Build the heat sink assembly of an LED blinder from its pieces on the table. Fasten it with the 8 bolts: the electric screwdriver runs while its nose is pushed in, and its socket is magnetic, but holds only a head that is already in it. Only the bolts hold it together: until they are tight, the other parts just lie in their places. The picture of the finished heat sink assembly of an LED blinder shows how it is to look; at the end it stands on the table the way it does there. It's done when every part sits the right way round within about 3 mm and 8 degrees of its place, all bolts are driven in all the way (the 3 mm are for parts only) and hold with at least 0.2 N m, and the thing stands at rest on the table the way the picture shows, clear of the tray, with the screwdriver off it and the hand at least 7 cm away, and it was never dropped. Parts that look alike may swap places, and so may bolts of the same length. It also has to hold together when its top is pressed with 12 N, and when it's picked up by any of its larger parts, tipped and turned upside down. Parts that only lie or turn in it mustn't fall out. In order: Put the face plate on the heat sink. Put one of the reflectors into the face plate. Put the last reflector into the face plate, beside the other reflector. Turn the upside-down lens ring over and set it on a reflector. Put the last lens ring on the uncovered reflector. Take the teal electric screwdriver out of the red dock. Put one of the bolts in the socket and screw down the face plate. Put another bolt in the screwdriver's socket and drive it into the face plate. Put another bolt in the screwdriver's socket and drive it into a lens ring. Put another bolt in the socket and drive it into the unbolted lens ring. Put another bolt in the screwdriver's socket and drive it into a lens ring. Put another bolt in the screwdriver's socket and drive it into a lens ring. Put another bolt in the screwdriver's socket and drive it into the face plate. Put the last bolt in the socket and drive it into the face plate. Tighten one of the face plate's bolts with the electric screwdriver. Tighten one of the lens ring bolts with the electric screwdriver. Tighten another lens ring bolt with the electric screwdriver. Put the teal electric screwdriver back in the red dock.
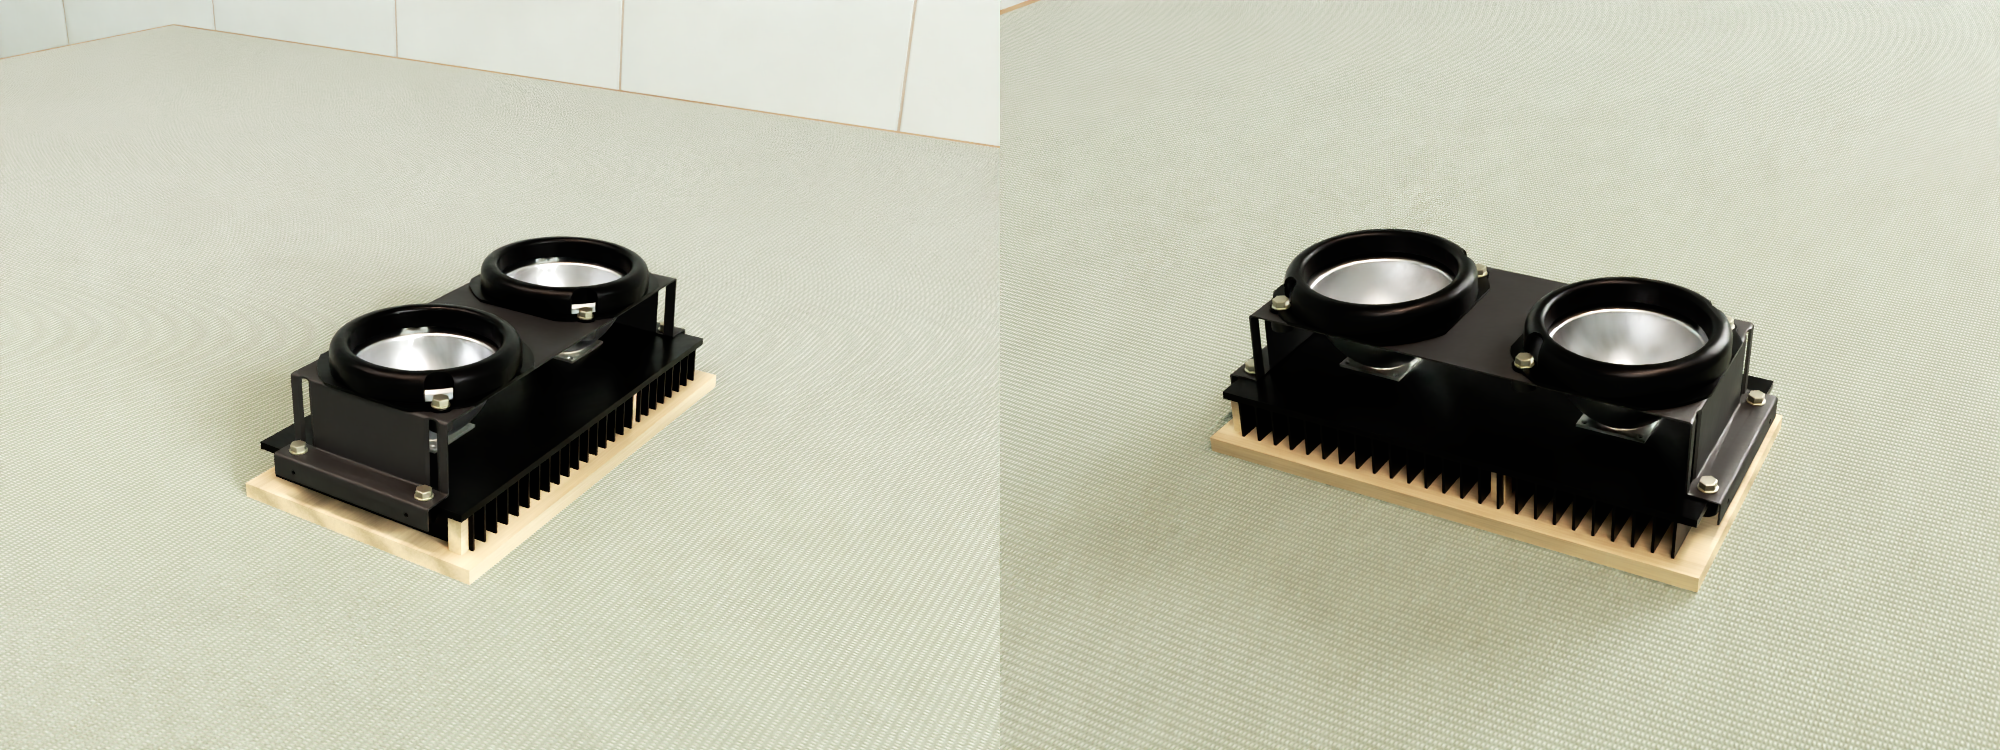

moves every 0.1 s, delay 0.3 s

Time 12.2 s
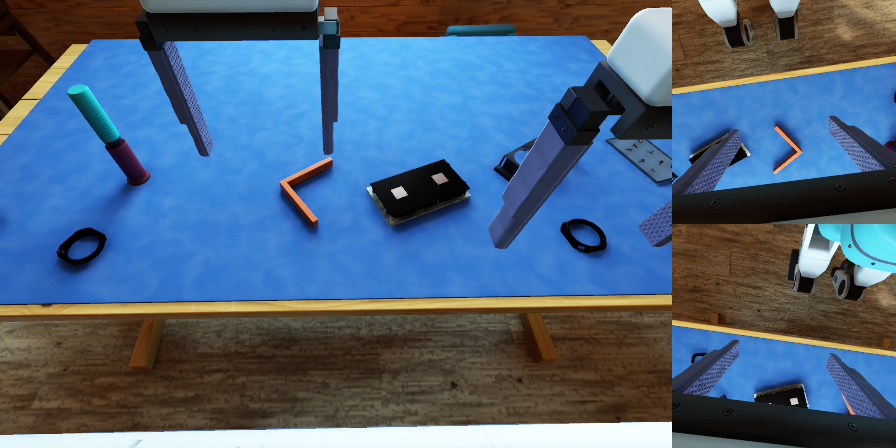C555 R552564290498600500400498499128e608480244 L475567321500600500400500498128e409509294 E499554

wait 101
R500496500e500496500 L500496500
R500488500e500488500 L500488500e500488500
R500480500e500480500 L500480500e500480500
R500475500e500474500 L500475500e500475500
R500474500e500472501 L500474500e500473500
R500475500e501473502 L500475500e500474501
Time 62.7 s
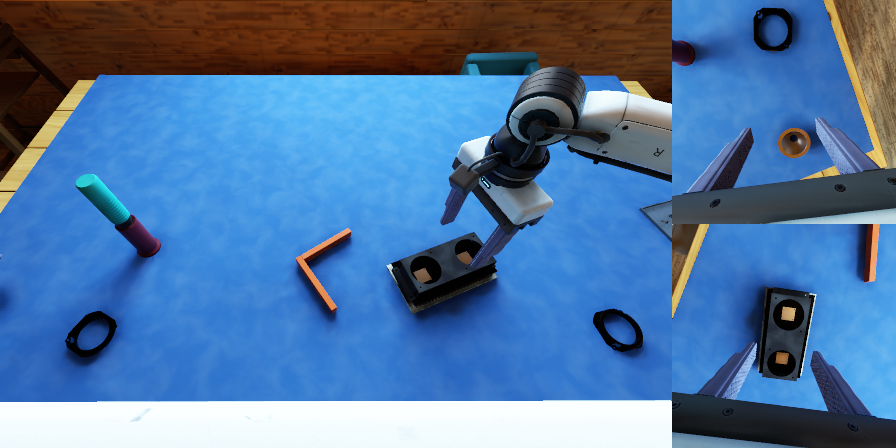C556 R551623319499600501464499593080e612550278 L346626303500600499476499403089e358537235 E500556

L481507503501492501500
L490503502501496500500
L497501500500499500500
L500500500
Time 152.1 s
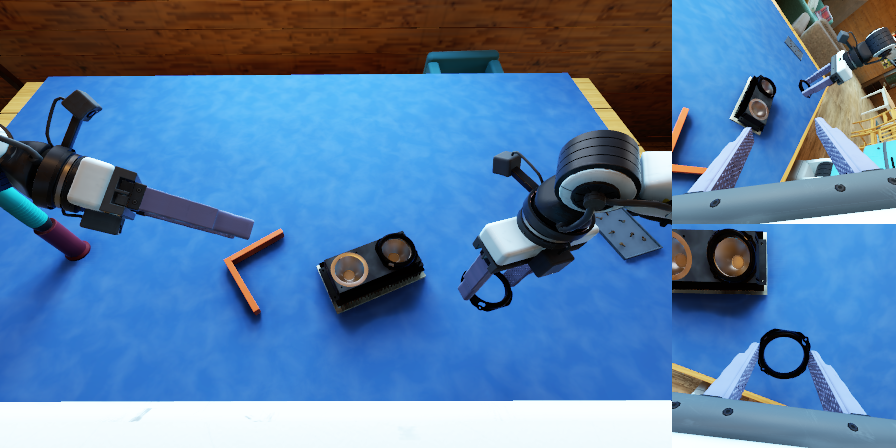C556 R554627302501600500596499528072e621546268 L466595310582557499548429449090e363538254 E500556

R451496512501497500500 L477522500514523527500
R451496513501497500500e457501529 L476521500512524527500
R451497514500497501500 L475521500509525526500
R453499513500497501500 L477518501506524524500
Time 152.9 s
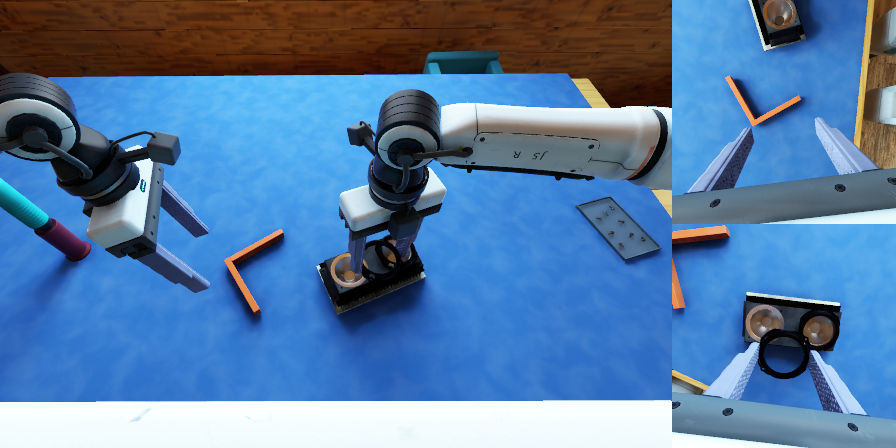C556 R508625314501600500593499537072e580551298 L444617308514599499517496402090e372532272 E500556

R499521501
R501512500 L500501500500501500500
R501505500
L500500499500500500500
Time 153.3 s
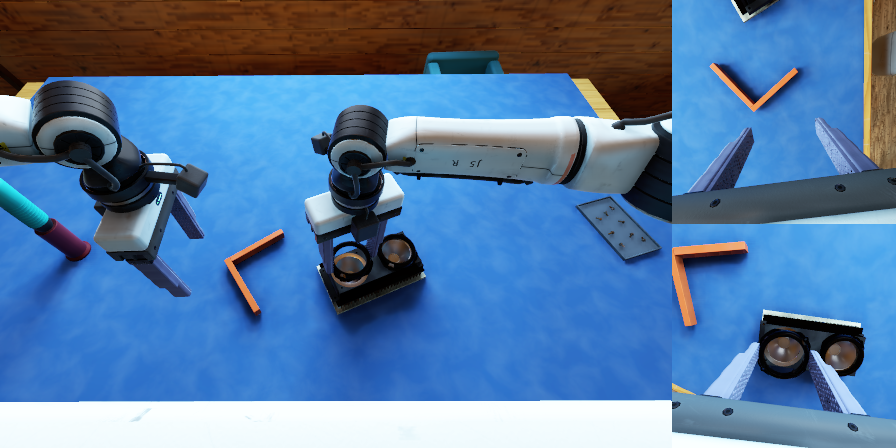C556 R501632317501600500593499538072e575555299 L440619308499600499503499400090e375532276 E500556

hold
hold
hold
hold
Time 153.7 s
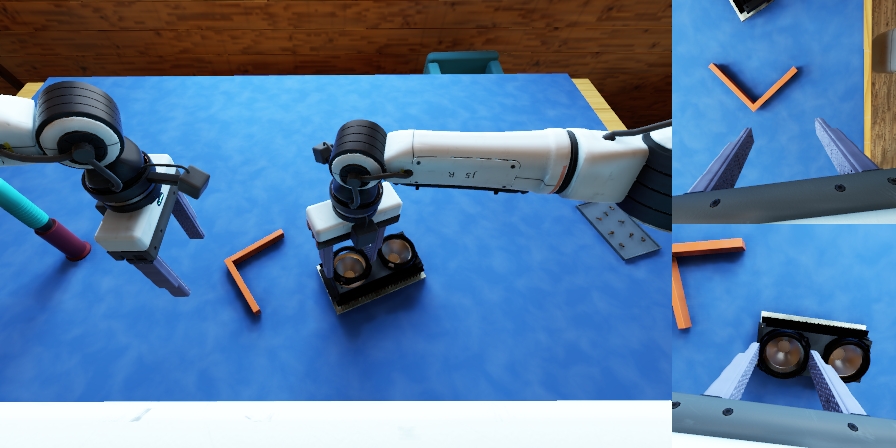C556 R501636317500600501593499538072e576557298 L440620308499600499502499400090e375532276 E500556

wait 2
R500500500500500499500
R500502499499499499500
R500506498498499499500
R500508498498500499500
R500506499
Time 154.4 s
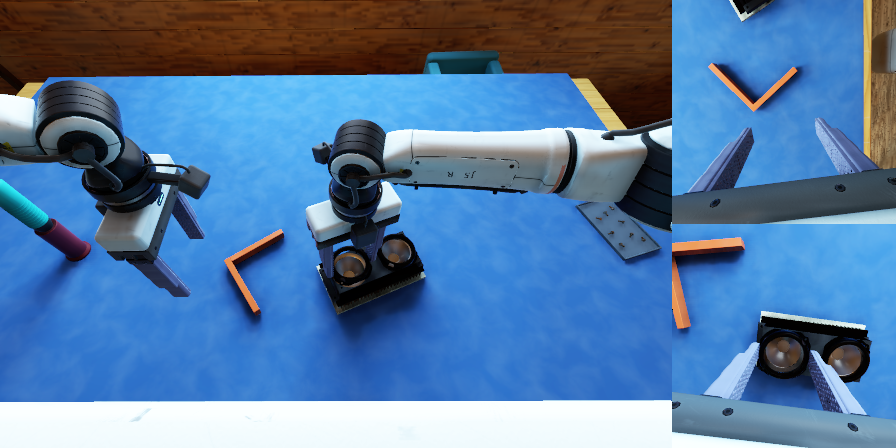C556 R501636317501600500592499538072e575556299 L440619308499600499502499400090e375532276 E500556

R500504500
R500503501
R500502501
R500501500
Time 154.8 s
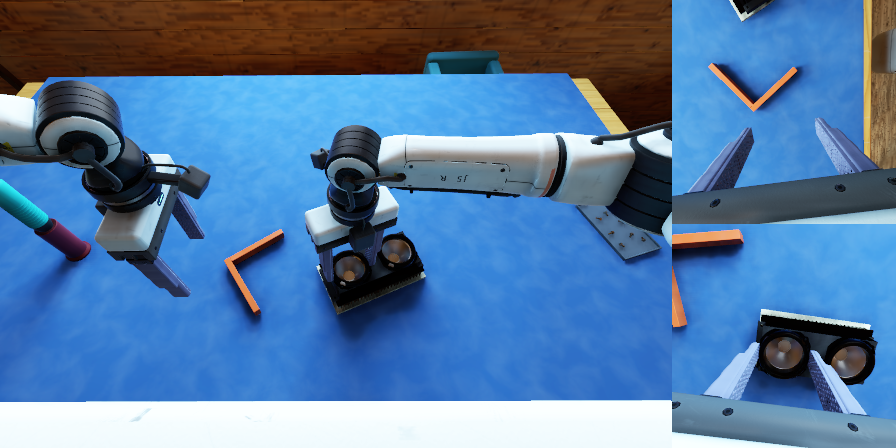C556 R501638316502600498592499539072e574558298 L440619308499600499502499400090e375532276 E500556

hold
hold
hold
hold
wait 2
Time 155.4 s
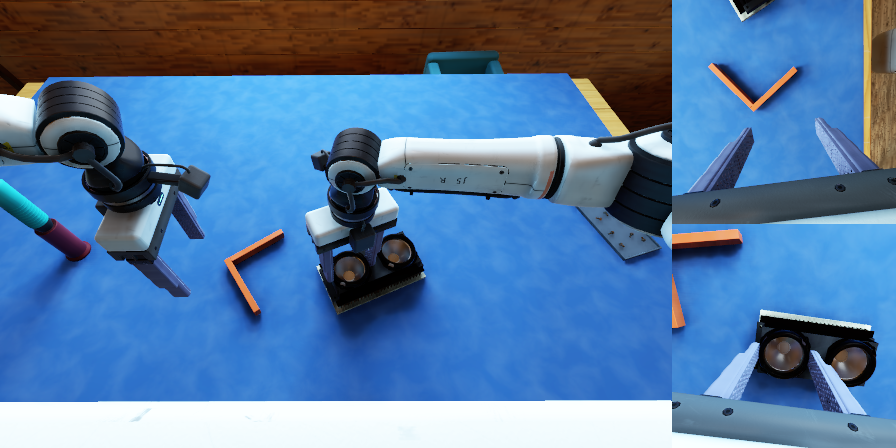C556 R501639316502600498592499539072e574558298 L440619308499600499502499400090e375532276 E500556

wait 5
R500500499500500500514
R500500499500500500508
R500500500
hold
hold
hold
hold
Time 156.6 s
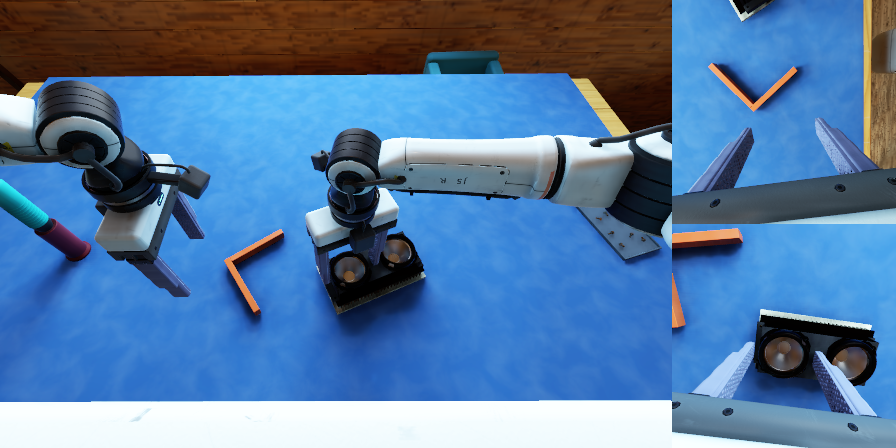C556 R501639316502600498592499539086e574558298 L440619308499600499502499400090e375532276 E500556

R500500500500500500505
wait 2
R500499500
R500494500
R501487500
R501477500
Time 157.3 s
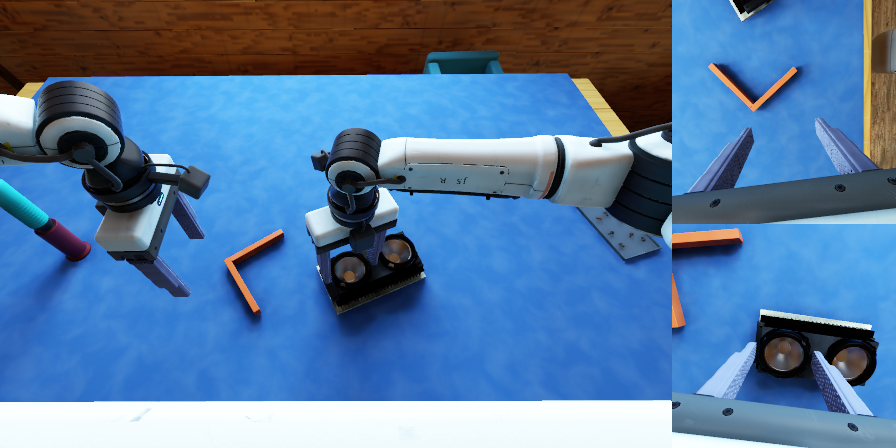C556 R501639316502600498592499539081e574558298 L440619308499600499502499400090e375532276 E500556

R500470500
R500475499
R500483500
R500492500
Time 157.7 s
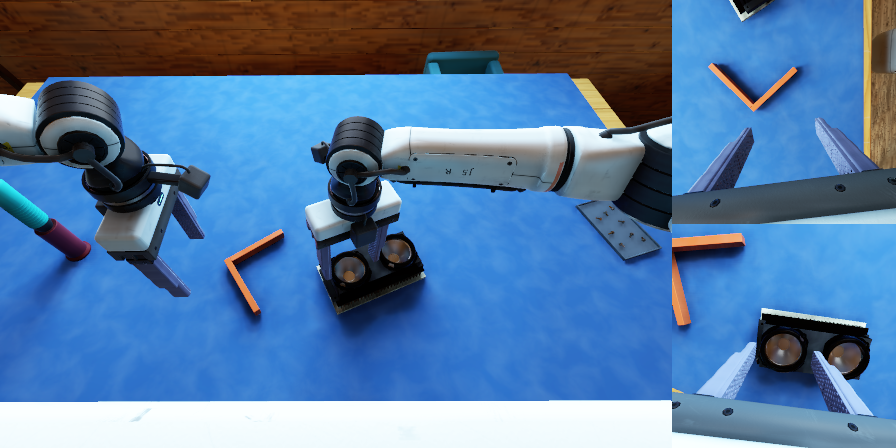C556 R501632316502600498592499539081e575554299 L440619308499600499502499400090e375532276 E500556

hold
hold
hold
hold
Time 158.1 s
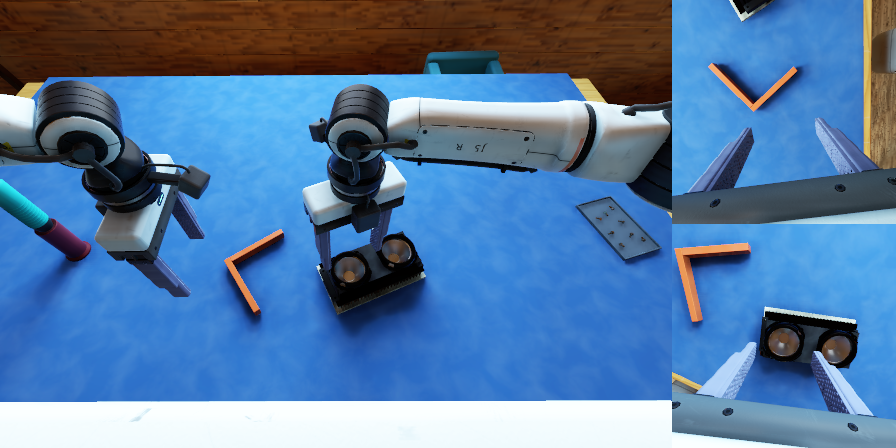C556 R501625316502600498592499538081e575552300 L440619308499600499502499400090e375532276 E500556

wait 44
R500498500 L498500501500499500503
R500495500 L493498503500497500500
R500492500 L485495505500494500497
R500487500 L474492508500491500500
R500485500 L466489510500488500500e486495479
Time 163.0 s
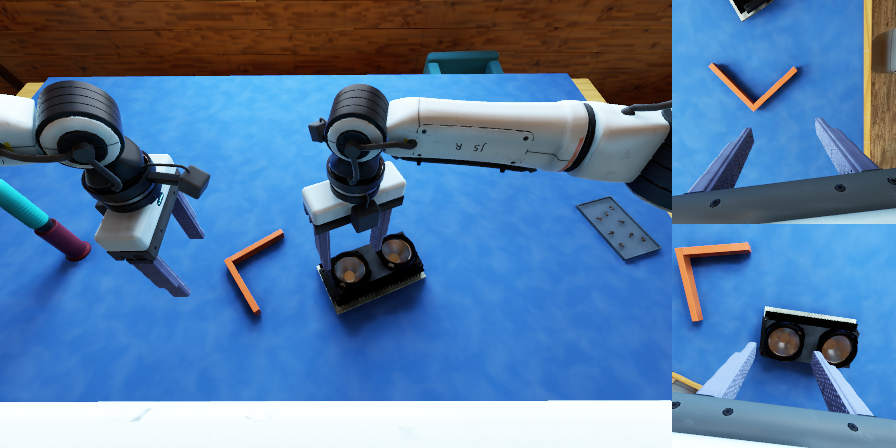C556 R501625316502600498592499539081e575552300 L439619308499600499503499400090e375532276 E500556

R500488500 L461486512500485500497
R500493500 L457486513500483500500
L456486514500483500497
L455485515500484501495
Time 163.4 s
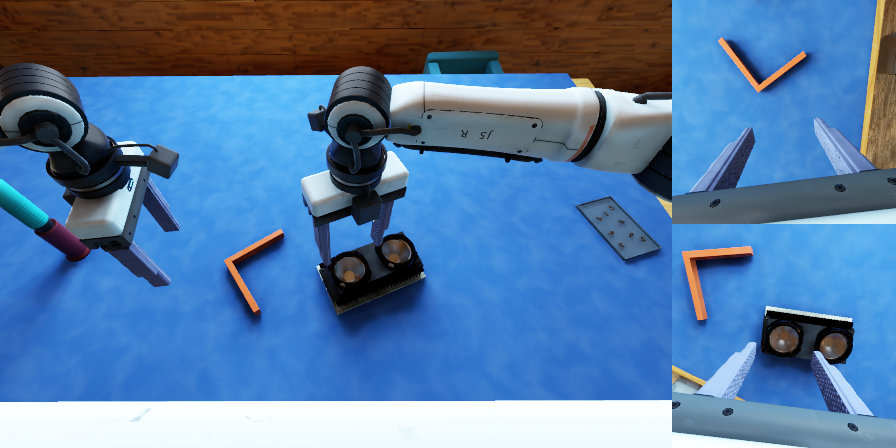C556 R501620316502600498592499539081e576549300 L429616311500600499516499401087e370531269 E500556

L455484515500484501497
L455484515500483501496
L455485514500483501500
L455486515500483501497e499495496
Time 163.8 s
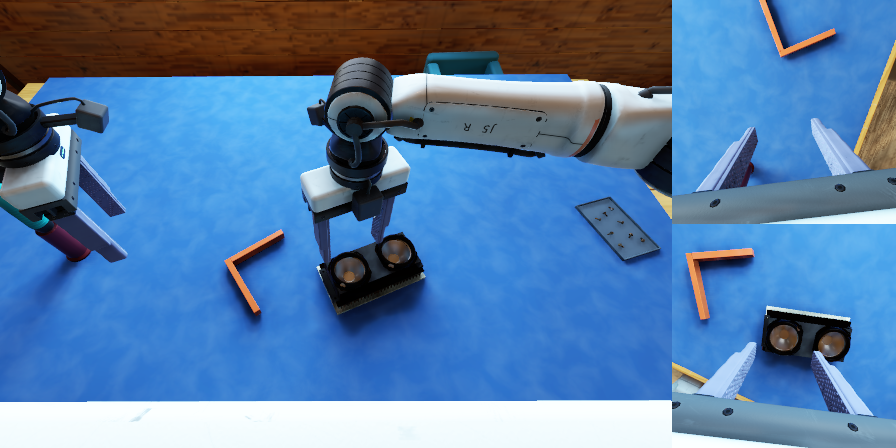C556 R501619316502600498592499539081e576548300 L411610318500600499540499408079e365531260 E500556

L456486514500483500500
L457486514500484500497
L455486514500484501500
L456486515500484501497
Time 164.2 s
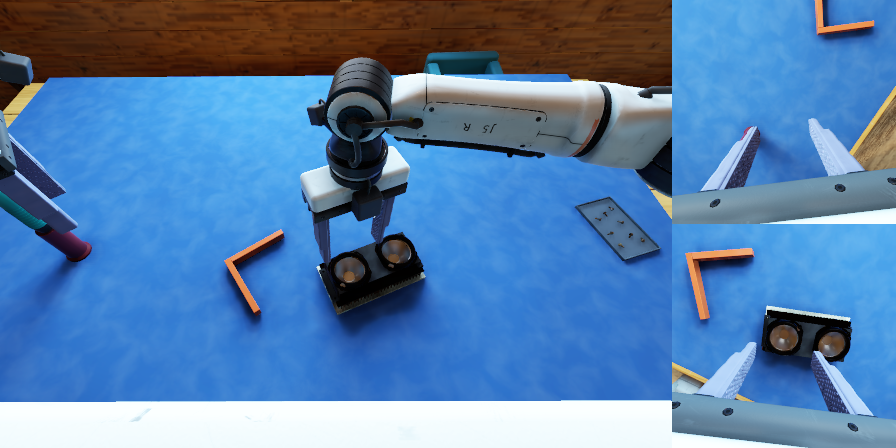C556 R501618316502600498592499539081e576548300 L389602326500600498565499424072e364529256 E500556

R500500500 L461487514500485501500
L469490511500488502500
L478493508501492502500
L487496505501495501500
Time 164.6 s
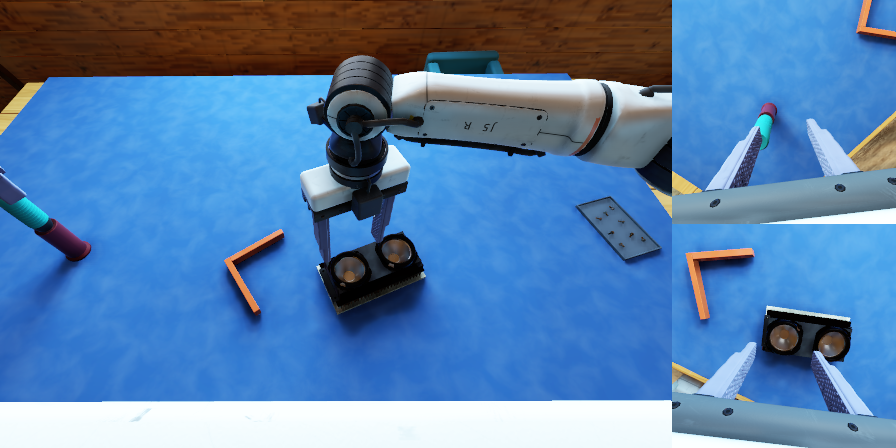C556 R501618316502600498592499539081e576548300 L372596332501600498580498440066e365528258 E500556

L494498502
hold
hold
hold
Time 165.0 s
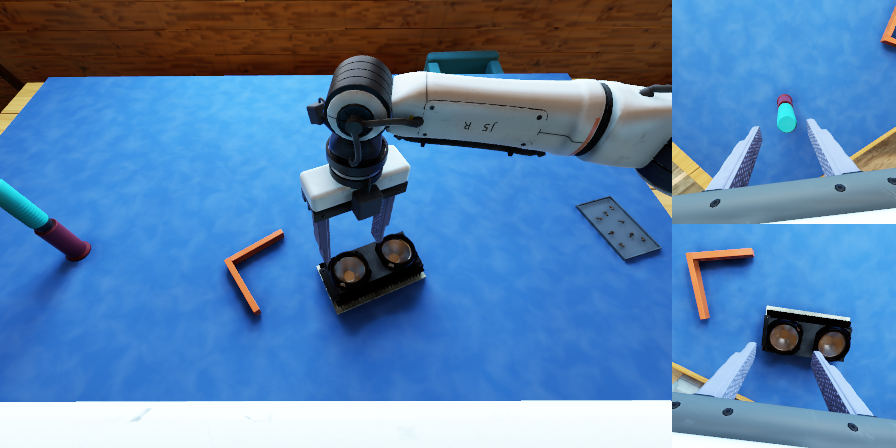C556 R501618316502600498592499539081e576548300 L362593336501600499588499452066e367527262 E500556

hold
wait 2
L501504499
L503509498
L504518497
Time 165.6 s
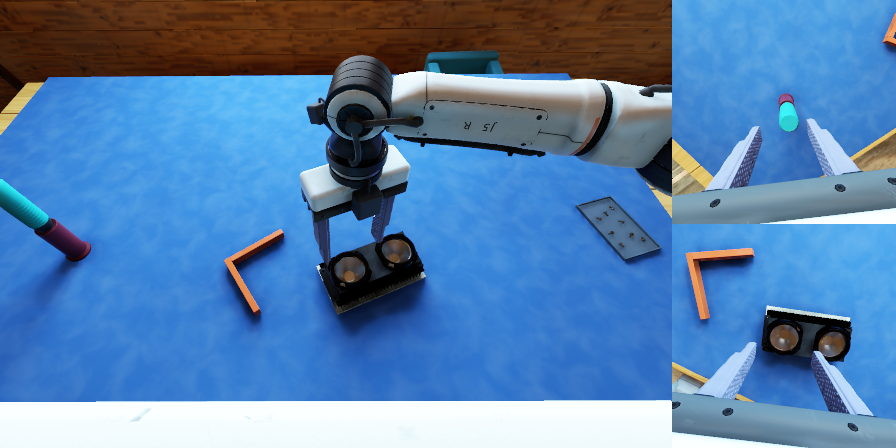C556 R501618316502600498592499539081e576548300 L362593336500600499588499452066e367527262 E500556

L503528497
L502535498e499506499
L501538499
L501535499
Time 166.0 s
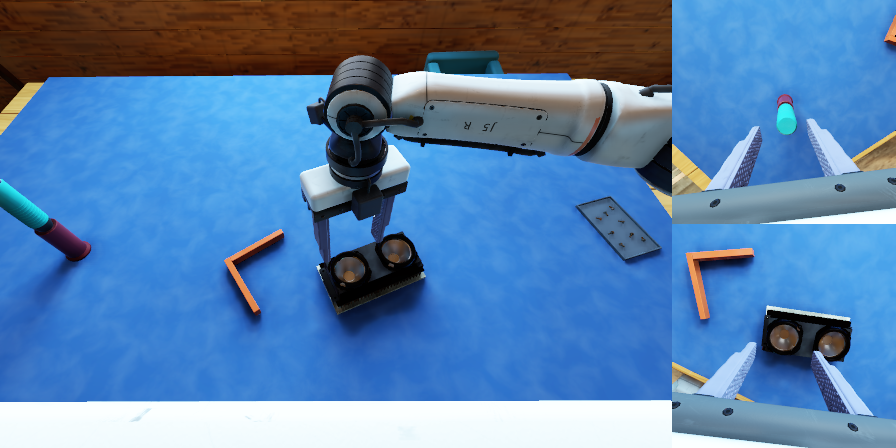C556 R501618316502600498592499539081e576548300 L363597336500600499588499452066e366528261 E500556

L501530499
L500522500
L500515501
L500508501
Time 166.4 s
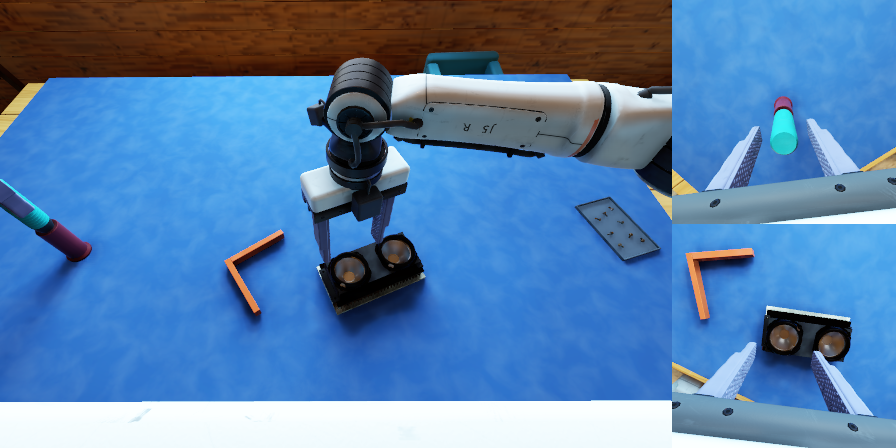C556 R501619316502600498592499539081e576548300 L363613335500600499588499452066e366532262 E500556

hold
L500500500
L500500500500500500460
L500500500500500500460
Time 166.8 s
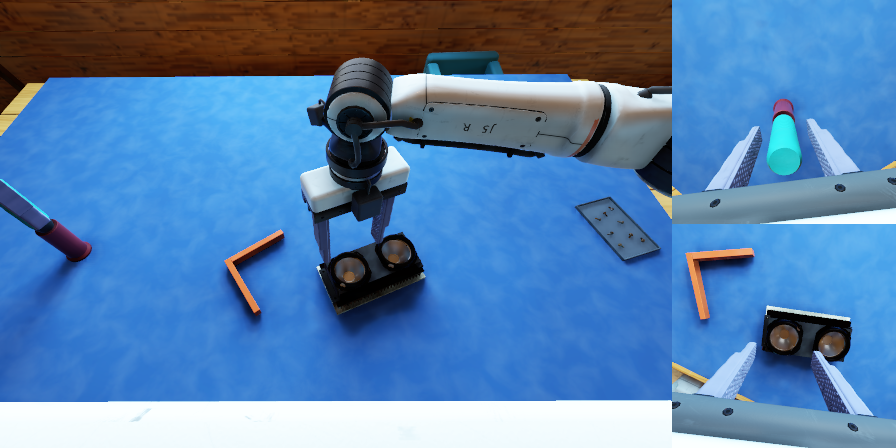C556 R501619316502600498592499539081e576548300 L363621335500600499588499452066e366535263 E500556

L500500500500500500460
hold
L500500500500500500460
L500500500500500500467
hold
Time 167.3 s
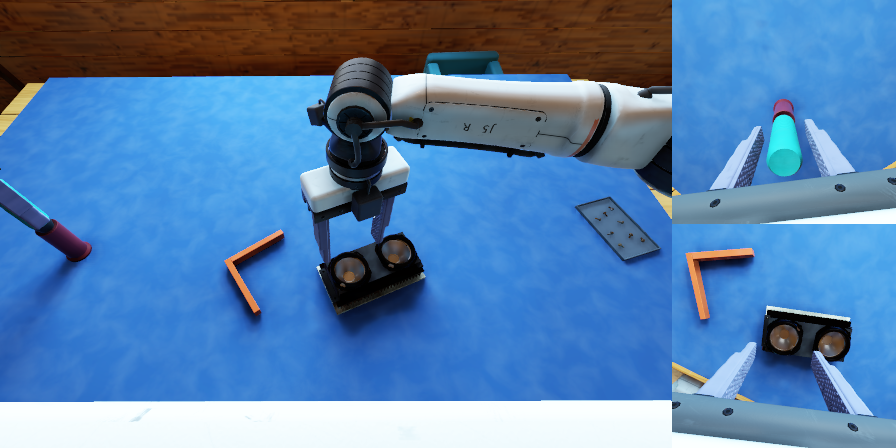C556 R501619316502600498592499539081e576548300 L363621335500600499588499452039e366535263 E500556

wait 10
L500499500
L500494500
L501487500
L501477501
L500468500
L500463500
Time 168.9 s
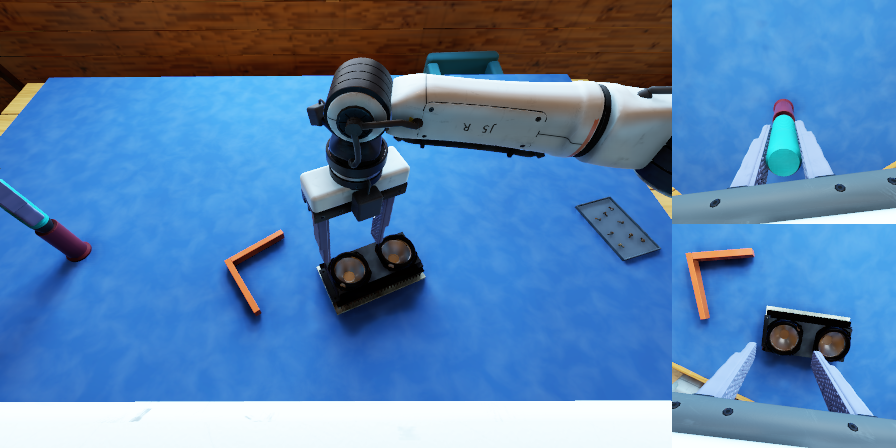C556 R501619316502600498592499539081e576548300 L363619335500600499588499452033e366534262 E500556

L500461500
L500462500
L499465500
L500473500
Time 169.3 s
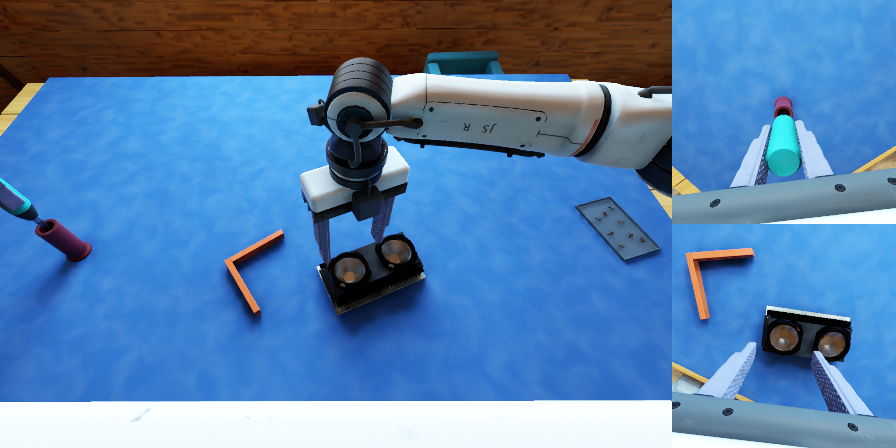C556 R501619316502600498592499539081e576548300 L363606335500600499588499452033e366530260 E500556

L500481500
L500490500
hold
L500499500
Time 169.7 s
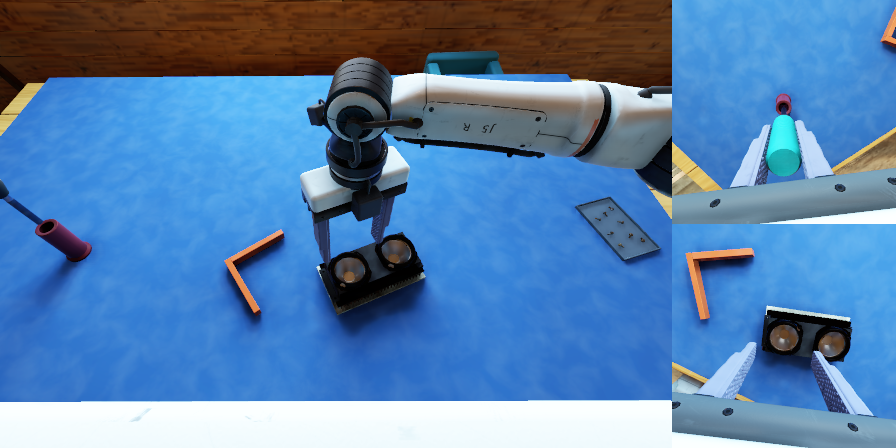C556 R501619316502600498592499539081e576548300 L363593335500600499588499452033e366528260 E500556

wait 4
L501499499
R505498499 L506498497
R510496497 L512497494e498496494
R519492494 L523496489
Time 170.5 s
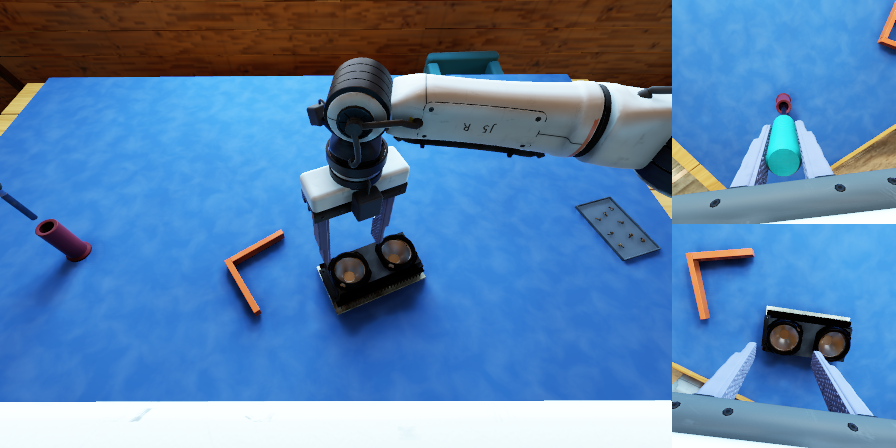C556 R501619316502600498592499539081e576548300 L363591335500600499588499452033e366527261 E500556

R528488491 L533496484
R536484489e534487488 L541497480
R541483487 L545497479
R542483487 L546497479
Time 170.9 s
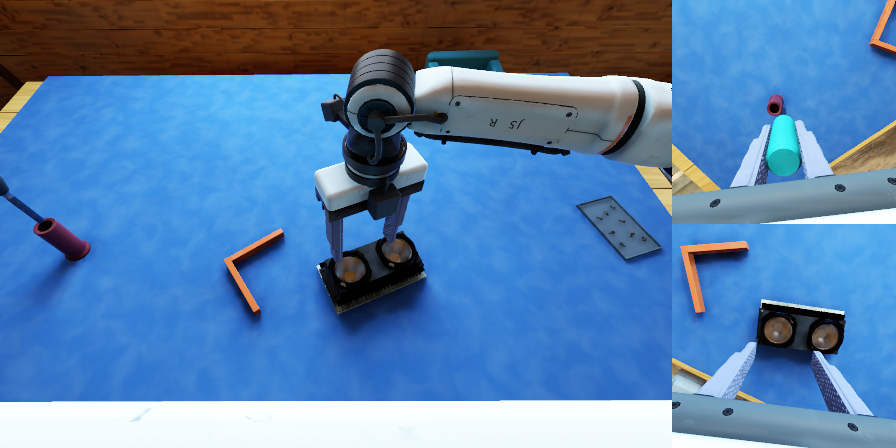C556 R507615314502600498592499539081e580547299 L371589331500600499588500452033e365526257 E500556

R542483487 L546497479
R541483487 L546497478
R541483486 L546497477
R542483487 L547497477
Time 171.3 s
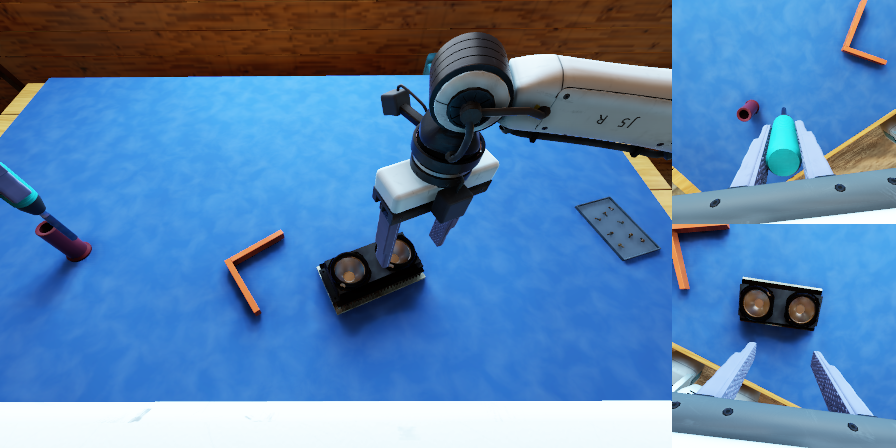C556 R527608308502600499592499539081e601542289 L392590321499600499588500452033e362527252 E500556

R543482488 L548497478
R539484489 L548496479
R533486490 L548496480
R523490493 L544496480e509488518
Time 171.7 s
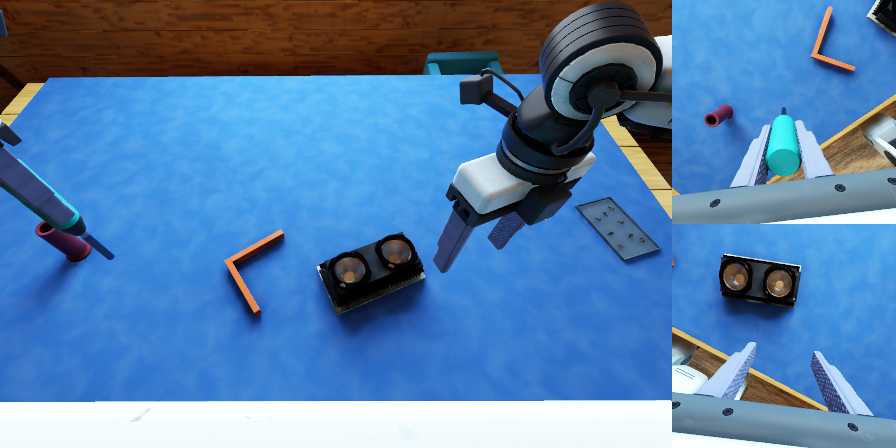C556 R543601303502600499592499539081e613539279 L410589312499600499588500452033e363527252 E500556

R515494496 L538496481
R508497498 L528497486
L518498491
L509499495
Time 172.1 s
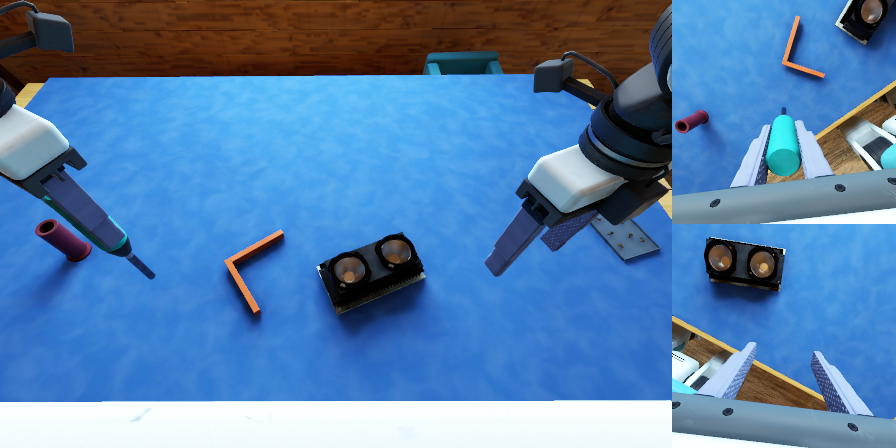C556 R556595298502600499592499539081e624536265 L431587302499600499588500452033e367522261 E500556

L503499499
hold
hold
hold
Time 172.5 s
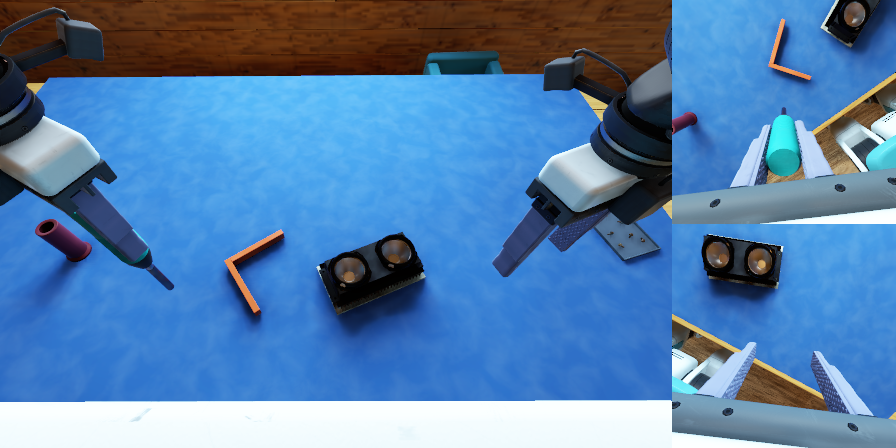C556 R557595298502600498592499539081e624536264 L436587299500600499588500452033e368521263 E500556

hold
R501499499 L501497501 B499500497
R503499498 L503497502500501500500 B498500490
R506499495500502500500 L506498503500502500500 B497500483
R508500494500503500500 L508499505500503500500 B497500477
R508500493500503500500 L509499506500503500500 B496500470
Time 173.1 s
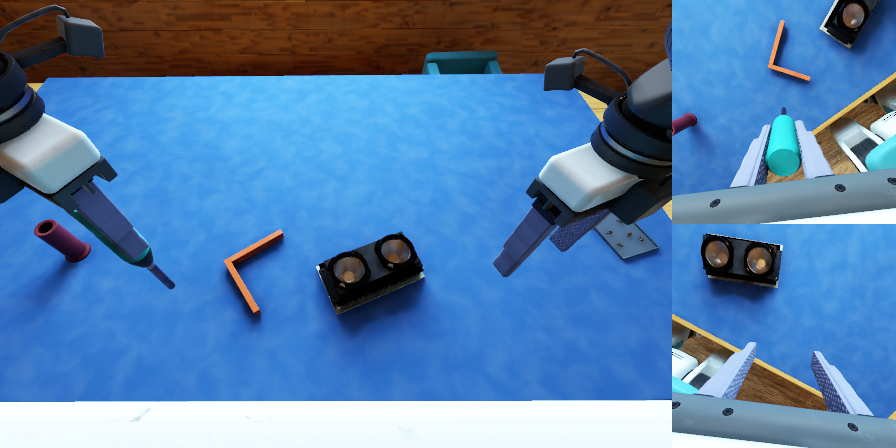C556 R557595298502600498592499539081e624536265 L437586300500600498588499452033e368521263 E500556

R508500493500503500500 L509499506500503500500 B494500463
R509500493500503500500 L509499505500503500500 B493500458
R509500493500502500500 L509499505501502500500 B492501452
R507500493500502500500 L509499505501502500500 B491501446
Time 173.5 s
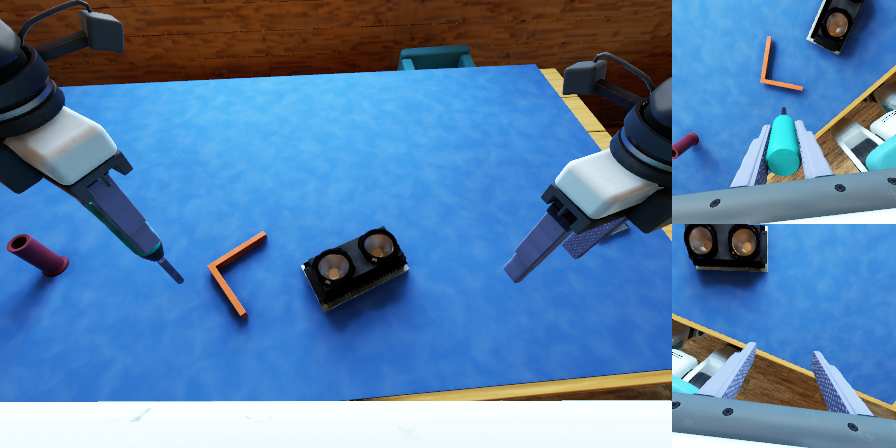C556 R561595295502600498594498534081e627536259 L440586302500600498585499447033e372520268 E500556

R507500494500503500500 L508499505500503500500 B490500441
R507500494 L508499504500503500500 B490500437
R507500494500502500500 L508499504500502500500 B489501433
R506500495500502500500 L506499504501502500500 B488501429
